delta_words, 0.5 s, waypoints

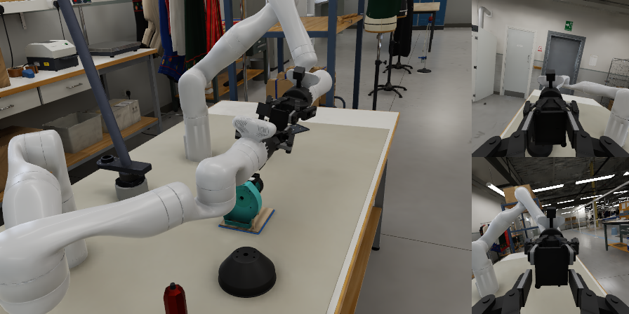R 73 328 924, 41 -1 91, 90 17 -41, 54. L 95 301 955, -42 0 -91, -89 -17 41, 46. Camera 605, -2 39 92, 100 6 0

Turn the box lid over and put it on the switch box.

R right 1 up 1 near 3 L right 0 close 9
